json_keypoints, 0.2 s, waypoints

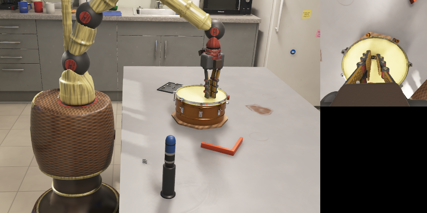R 624 -157 138, 1 0 -100, -90 -43 0, 15. Base. Camera 264 -1623 694, 9 92 -39, 100 -8 3
{"arm": {"points": [623.7, -156.8, 257.6, 640.3, -149.3, 137.7, 608.5, -164.6, 137.5]}, "base": [0.0, 0.0, 0.000]}

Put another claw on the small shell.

{"arm": {"points": [626.0, -159.7, 269.0, 636.1, -156.6, 149.1, 616.9, -163.2, 149.0]}}
